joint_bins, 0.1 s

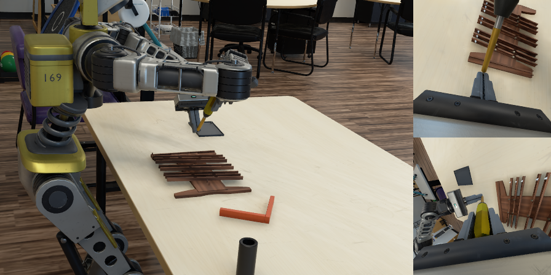R joints 91 36 -94 104 -73 50 63, 431 12 959, 1 64 -77, -1 -77 -64, 31. L joints 76 54 -98 101 -70 48 -58, 428 134 829, 0 -60 -80, -100 0 0, 2. Torso joints 379. Base. Camera -263 -1587 1481, 37 86 -34, 93 -37 7

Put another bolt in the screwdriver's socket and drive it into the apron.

128 128 128 128 128 128 128 48 127 128 128 128 128 128 127 0 128 128 128 128
